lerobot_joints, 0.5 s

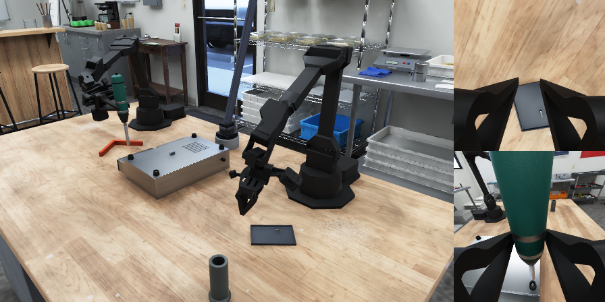R joints 32 20 83 78 62 85, 425 -40 259, -10 95 -29, 100 10 -2, 37. L joints -1 -5 126 11 51 110, 377 444 76, 13 -14 -98, -89 -45 -6, 29. Camera 943 953 587, -64 -65 -41, -71 71 -2
{"right_j1.pos": 31.5, "right_j2.pos": 20.2, "right_j3.pos": 83.2, "right_j4.pos": 77.6, "right_j5.pos": 62.0, "right_j6.pos": 84.5, "right_grip.pos": 56, "left_j1.pos": -0.6, "left_j2.pos": -5.0, "left_j3.pos": 126.3, "left_j4.pos": 10.8, "left_j5.pos": 51.4, "left_j6.pos": 109.5, "left_grip.pos": 43}

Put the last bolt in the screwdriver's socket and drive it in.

{"right_j1.pos": 31.5, "right_j2.pos": 20.2, "right_j3.pos": 83.2, "right_j4.pos": 77.6, "right_j5.pos": 62.0, "right_j6.pos": 84.5, "right_grip.pos": 41, "left_j1.pos": -12.7, "left_j2.pos": -9.8, "left_j3.pos": 137.5, "left_j4.pos": 9.6, "left_j5.pos": 48.0, "left_j6.pos": 113.2, "left_grip.pos": 48}
